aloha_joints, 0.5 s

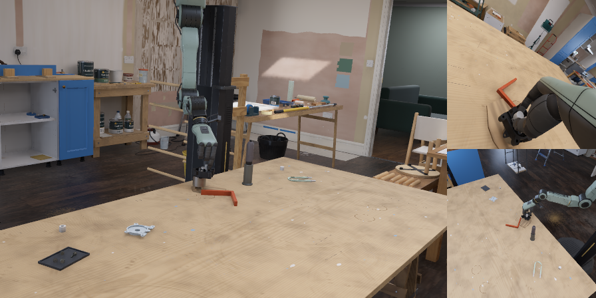R joints -50 11 89 6 -63 -11, 422 462 108, 1 0 -100, 51 86 0, 4, tips 19 40 149, 21 74 150, 9 54 76, -14 51 67. Torso joints 755. Base. Camera 1901 1714 615, -76 -61 -22, -63 77 7
[-0.865, 0.185, 1.559, 0.110, -1.106, -0.188, 0.04, 0.019, 0.040, 0.149, 0.021, 0.074, 0.150, 0.009, 0.054, 0.076, -0.014, 0.051, 0.067, 0.755, 0.000, 0.000, 0.000]

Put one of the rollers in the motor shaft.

[-0.866, 0.184, 1.550, 0.109, -1.097, -0.187, 0.00, 0.021, 0.055, 0.144, 0.023, 0.060, 0.146, 0.009, 0.054, 0.076, -0.014, 0.051, 0.067, 0.755, 0.000, 0.000, 0.000]
